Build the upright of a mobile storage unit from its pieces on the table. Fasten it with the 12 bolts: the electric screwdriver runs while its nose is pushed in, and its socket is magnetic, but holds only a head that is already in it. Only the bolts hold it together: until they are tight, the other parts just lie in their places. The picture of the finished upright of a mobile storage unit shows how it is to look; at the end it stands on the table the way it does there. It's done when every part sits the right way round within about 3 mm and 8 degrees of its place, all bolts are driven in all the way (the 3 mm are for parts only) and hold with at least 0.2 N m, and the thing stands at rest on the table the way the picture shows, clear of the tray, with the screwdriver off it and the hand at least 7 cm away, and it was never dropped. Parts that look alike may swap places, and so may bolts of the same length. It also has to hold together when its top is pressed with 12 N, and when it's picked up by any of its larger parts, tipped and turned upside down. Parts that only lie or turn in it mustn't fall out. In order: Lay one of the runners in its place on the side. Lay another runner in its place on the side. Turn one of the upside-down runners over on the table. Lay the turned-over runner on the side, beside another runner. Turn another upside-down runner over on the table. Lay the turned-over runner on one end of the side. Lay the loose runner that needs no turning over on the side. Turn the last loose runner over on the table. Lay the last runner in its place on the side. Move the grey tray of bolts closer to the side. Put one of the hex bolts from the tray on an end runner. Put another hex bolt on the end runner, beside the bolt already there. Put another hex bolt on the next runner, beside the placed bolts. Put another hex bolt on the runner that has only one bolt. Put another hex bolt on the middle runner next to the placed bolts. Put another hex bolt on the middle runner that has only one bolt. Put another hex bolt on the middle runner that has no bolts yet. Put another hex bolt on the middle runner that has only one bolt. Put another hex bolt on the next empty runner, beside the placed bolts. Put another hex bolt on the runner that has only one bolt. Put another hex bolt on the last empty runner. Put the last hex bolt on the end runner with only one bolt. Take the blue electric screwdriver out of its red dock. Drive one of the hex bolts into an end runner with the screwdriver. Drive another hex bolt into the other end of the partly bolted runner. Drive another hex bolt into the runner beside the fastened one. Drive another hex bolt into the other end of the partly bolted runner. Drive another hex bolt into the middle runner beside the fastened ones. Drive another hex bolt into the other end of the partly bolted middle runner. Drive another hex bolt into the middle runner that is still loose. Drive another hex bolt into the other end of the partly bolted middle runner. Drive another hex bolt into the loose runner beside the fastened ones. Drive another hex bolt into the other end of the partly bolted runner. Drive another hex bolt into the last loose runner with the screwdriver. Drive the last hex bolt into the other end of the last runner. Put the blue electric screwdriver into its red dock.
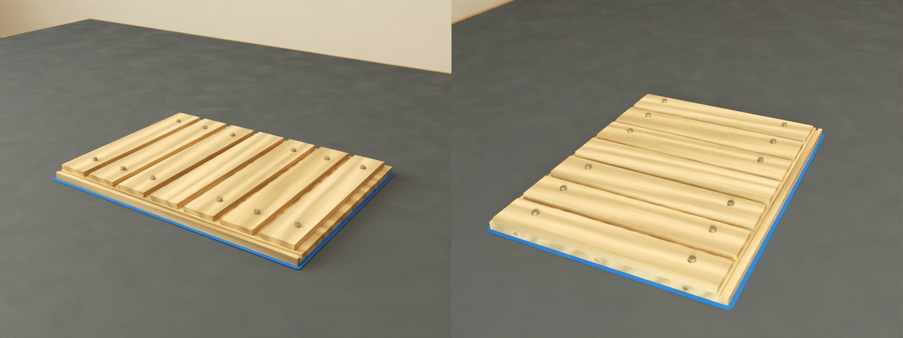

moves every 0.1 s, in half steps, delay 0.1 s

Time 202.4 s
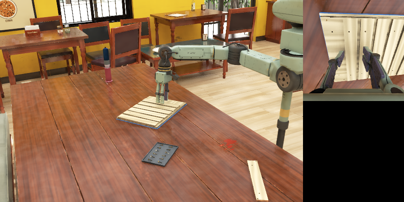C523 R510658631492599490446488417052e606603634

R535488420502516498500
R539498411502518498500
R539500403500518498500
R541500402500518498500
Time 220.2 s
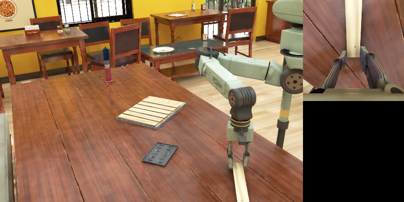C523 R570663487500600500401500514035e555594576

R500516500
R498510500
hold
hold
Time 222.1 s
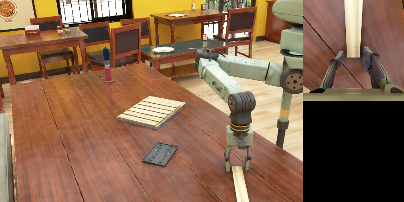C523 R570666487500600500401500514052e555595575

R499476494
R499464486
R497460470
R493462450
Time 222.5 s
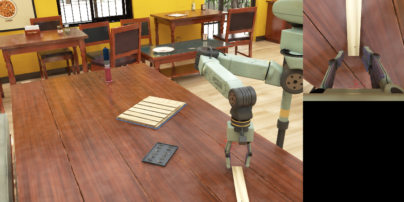C523 R570659483500600500401500514052e555591573

R490470430
R491478414
R490484410
R488488410
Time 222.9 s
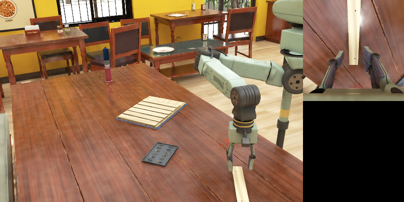C523 R568654466500600500401500514052e553589555

R488494421
R490500439
R493504459
R496508480
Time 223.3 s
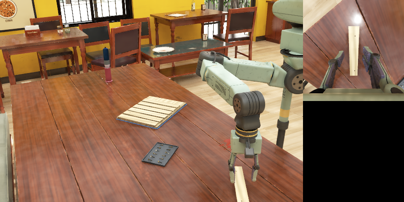C523 R566653452500600500401500514052e553589542

R496508493
hold
hold
R500500500
hold
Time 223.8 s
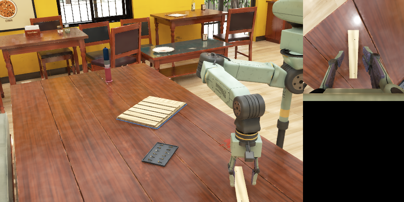C523 R565654451500600500401500514052e553590541

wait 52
R500502502
R501506506
R503516514500500500494e496514511
R503526524
R504530528
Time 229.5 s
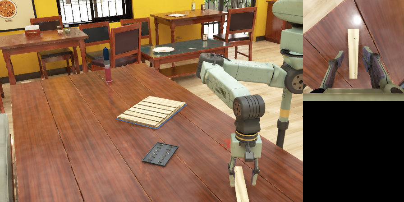C523 R566657453500600500401500514049e553592544

R504534528
R503532524
R502528516
R500522510
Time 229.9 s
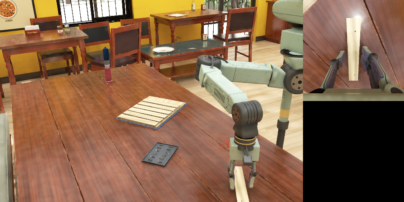C523 R566663459500600499401500514046e552595548

R501514504
R500508500
R500506498
hold
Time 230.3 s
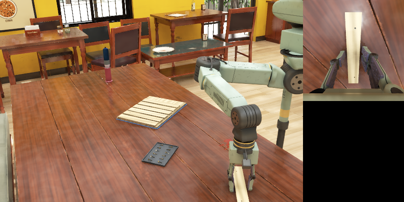C523 R566666460500600500401500514046e552596548

hold
R500502500
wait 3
R500500500
R500498500500500500490
R500498500500500500481
hold
hold
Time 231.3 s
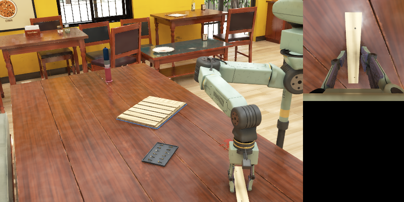C523 R566666460500600500401500514035e552596549

hold
hold
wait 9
R500498500
R500490500
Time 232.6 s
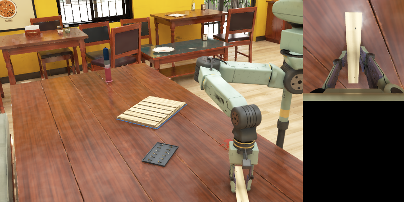C523 R566666460500600500401500514035e552596549

R500480502
R499468506
R497460513500504500500
R491462531500510500500
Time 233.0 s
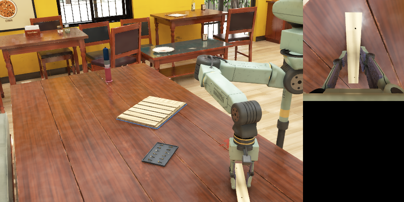C523 R566661460500600499401500514035e552593550

R486468548500514498500
R481484568500518498500
R476494585502524498500
R474498592502526498500
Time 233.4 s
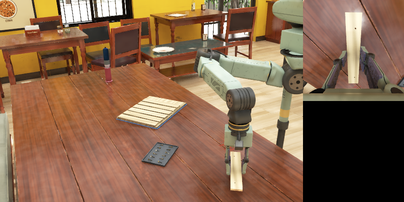C523 R563655470500600499403500524035e553590561

R473498596502528498500
R470500595500526498500
R471500597500526498500e536508596
R471500599502528498500
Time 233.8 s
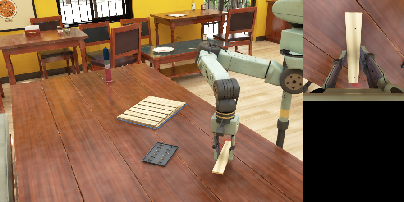C523 R556655494501600498411502545035e561590588

R471500597502526498500
R469498599500526498500
R469498597500528498500
R470500593500528500500
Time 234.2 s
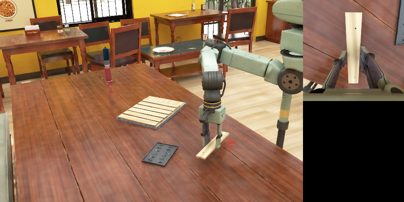C523 R550655516502600497422504563035e572591607

R469500591500526500500
R470498595500526498500
R471498597500526498500
R471498599500528500500
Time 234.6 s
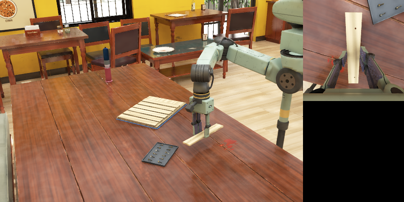C523 R543655536503600495437505577035e585592620

R471498599502528500500
R473498596500526498500
R473498598500526498500
R473500596500528500500e545510529
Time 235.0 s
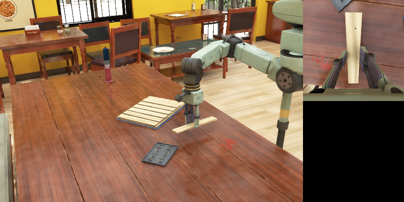C523 R537654558503600494454507588035e598593629

R470500595500528500500
R472500594500526500500
R475500596500526500500
R473500598500528500500
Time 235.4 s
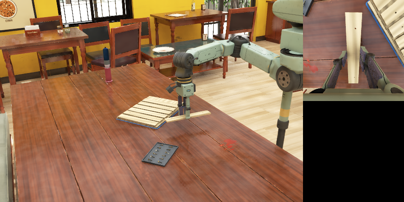C523 R531654579502600493473507596035e606594633

R471502599500528500500
R471502597500526500500
R470500595500526500500
R471500597500528502500
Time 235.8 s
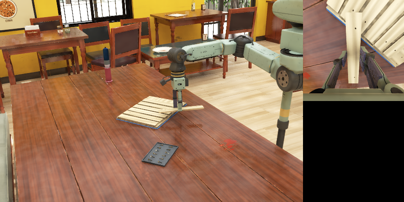C523 R525654600501600492493509599035e610595635

R472500594498528502500
R470498595498528500500
R470498593500526500500
R469500597500526502500
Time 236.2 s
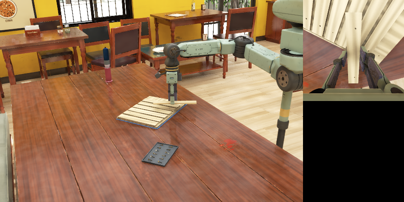C523 R519654621499599490514510598035e609596635

R471498597500526502500
R469498597500528502500
R468498595500526502500
R469500591500526502500
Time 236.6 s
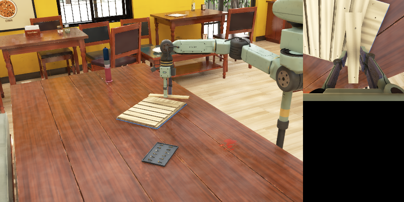C523 R512654643496599489534512593035e602598632

R472504584500524502500
R475506571502520500500
R481508552502516500500
R486508530502510502500
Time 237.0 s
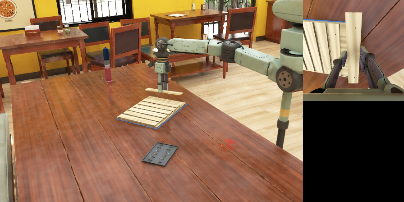C523 R507655660494599489549512586035e589600625

R492506512
R495504503
R498502500
hold
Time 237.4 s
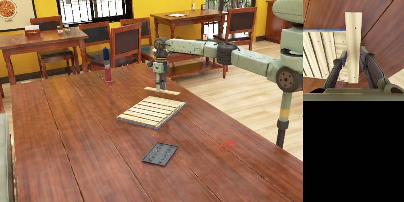C523 R506656663493599490551512585035e588600624

hold
hold
hold
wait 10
R499502496
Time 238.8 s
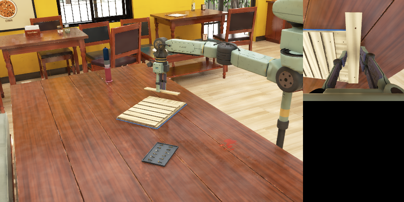C523 R506656663493599490551512585035e588600624

R502502489
R504504481
R506506472
R508512463498502500500
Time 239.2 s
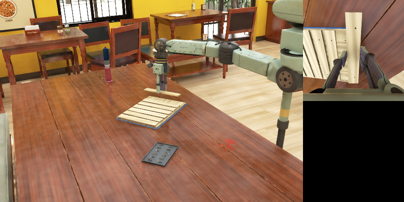C523 R506657659493599491551512585035e592600627

R509514459
R509514459
R506514464
R504514474
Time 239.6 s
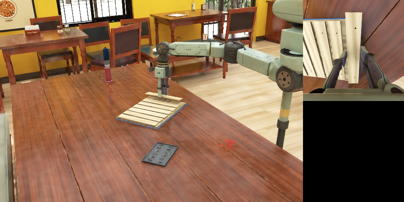C523 R508660650493599490552512585035e599601631

R505514485
R505510493
R502506498
hold
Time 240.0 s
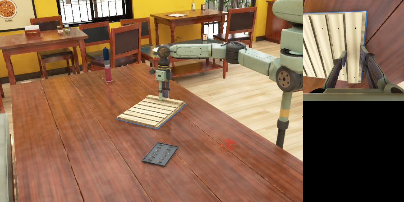C523 R509662648493599490552513584035e601602632

hold
hold
R500500500
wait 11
R500502500
R500506502
hold
R500504500
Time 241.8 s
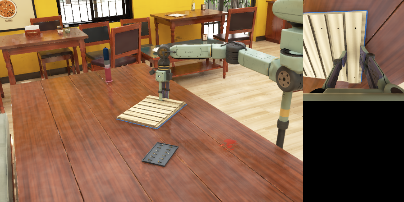C523 R509663648493599490552512584035e600603632

hold
R500500500
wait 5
R500500500500500500514
R500500500500500500506
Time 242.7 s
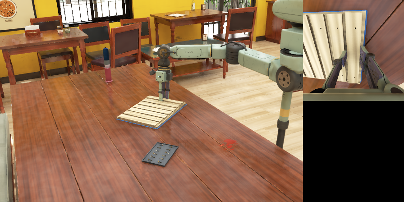C523 R509663648493599490552512585035e600603632

hold
hold
hold
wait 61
R500494500
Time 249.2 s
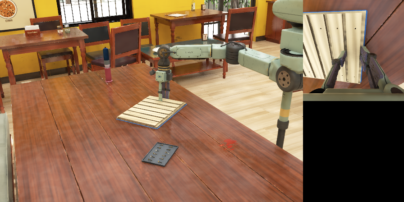C523 R509663648493599490552512585041e601603632

R500488500
R500478500
R500468500
R500464500
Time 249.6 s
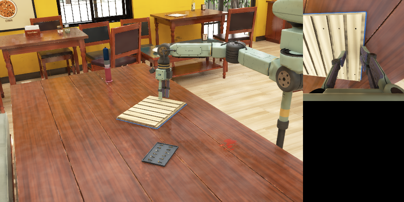C523 R509659648493599490552513585041e601600632

R500466500
R500474500
R500482500
R500492500
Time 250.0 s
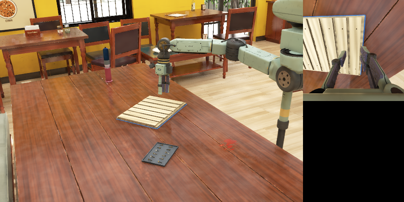C523 R509653648493599490552512585041e600597631

hold
R500500500
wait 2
B500502500
B500509500
B500519500
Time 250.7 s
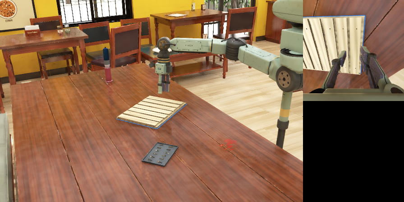C523 R509653648493599489552513584041e601597630

B500526501
B500528501
B500523500
B499514500
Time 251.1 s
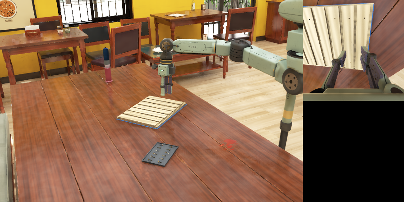C523 R513652637493599490552512585041e605597619

hold
hold
hold
hold
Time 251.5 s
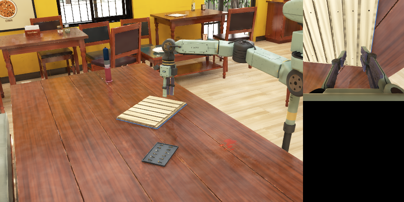C523 R514653636493599490552512585041e606597619

hold
hold
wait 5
R500500498
R497500486500496500500
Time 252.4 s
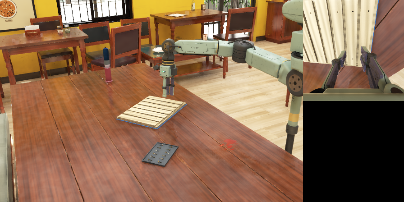C523 R514653636493599490552512585041e606597618

R495502470500490500540
R493502450502480500540
R491500432502474500540
R489500416502468500540
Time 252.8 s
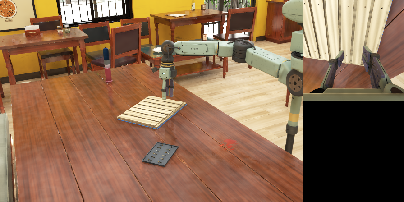C523 R513653625495599490540511591061e605597618

R489500406502464498540
R490500400502462498539
R488498400502462500500
R488500400502462500500
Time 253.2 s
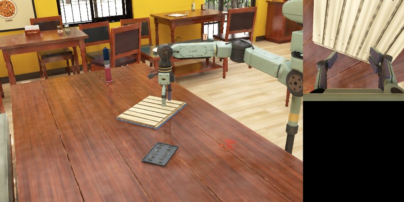C523 R510653604498600491513509599096e602596616

R487500398502464500500
R486500401502464500500
R486498401502462500500
R486500403502462500500
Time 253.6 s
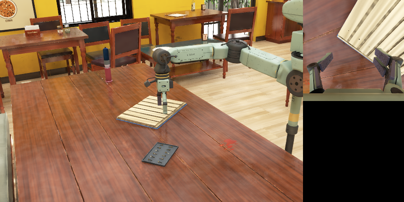C523 R507653582501600493485507599108e594595611

R486502403502462502500
R487502405502464502500
R488500402502464502500
R490498400502462502500
